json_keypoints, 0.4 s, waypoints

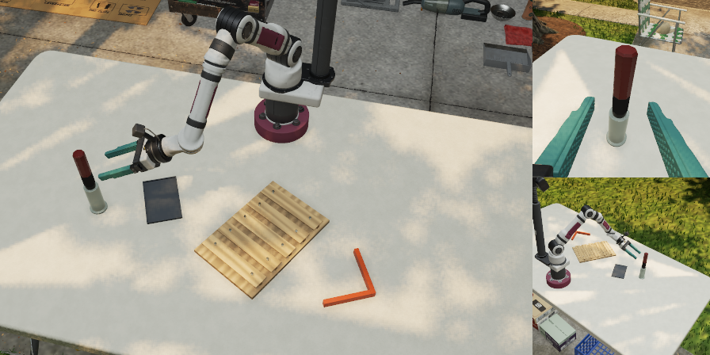R 426 -359 184, 17 -89 -42, -98 -19 0, 62. Camera 1215 227 1241, -62 -14 -77, -23 97 1
{"arm": {"points": [405.2, -252.7, 234.9, 466.2, -351.7, 184.3, 385.6, -367.2, 184.1]}}

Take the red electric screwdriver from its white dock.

{"arm": {"points": [395.3, -281.0, 222.3, 466.0, -373.3, 171.8, 387.4, -397.0, 171.6]}}
